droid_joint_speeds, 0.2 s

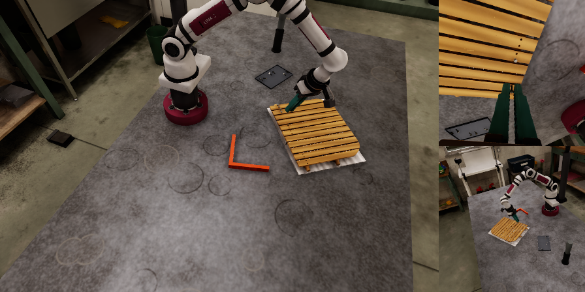R joints -6 45 87 -15 79 -154, 380 67 89, -32 9 -94, -70 -69 18, 6. Camera 403 -649 745, -23 56 -79, 93 38 0

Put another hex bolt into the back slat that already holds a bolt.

[0.65, 0.08, 0.04, 0.70, -0.26, -0.51, 0.96]
